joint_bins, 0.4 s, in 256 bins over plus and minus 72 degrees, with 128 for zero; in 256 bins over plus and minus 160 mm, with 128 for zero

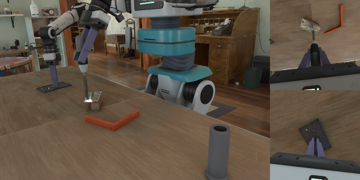R joints 84 48 -104 83 -92 71 60, 512 -311 15, 0 0 -100, -42 -91 0, 7. L joints 87 29 -83 110 60 -91 79, 526 85 198, 50 0 -86, 0 100 0, 34. Torso joints 336. Base. Camera 829 835 323, -55 -78 -30, -81 59 -5

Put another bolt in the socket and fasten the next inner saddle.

128 128 128 128 128 128 127 42 126 128 127 129 126 129 129 0 128 128 128 128
